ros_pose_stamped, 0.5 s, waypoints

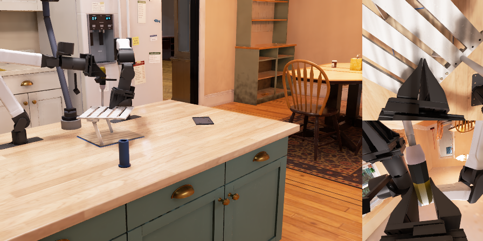R 216 61 285, 40 91 -13, -92 40 1, 27. L 289 43 148, -9 -23 -97, -92 39 -1, 3. Camera 1772 -1031 548, -67 70 -25, 72 69 0
right_pose: {position: {x: 0.2157, y: 0.0606, z: 0.2846}, orientation: {x: -0.411, y: 0.631, z: 0.362, w: 0.550}}
right_gripper: {position: 0.0275}
left_pose: {position: {x: 0.2893, y: 0.0435, z: 0.1480}, orientation: {x: 0.548, y: -0.827, z: 0.072, w: 0.099}}
left_gripper: {position: 0.0029}

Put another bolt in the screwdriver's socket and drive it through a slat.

right_pose: {position: {x: 0.2155, y: 0.0600, z: 0.2862}, orientation: {x: -0.410, y: 0.630, z: 0.363, w: 0.551}}
right_gripper: {position: 0.0175}
left_pose: {position: {x: 0.2893, y: 0.0435, z: 0.1482}, orientation: {x: 0.548, y: -0.827, z: 0.073, w: 0.100}}
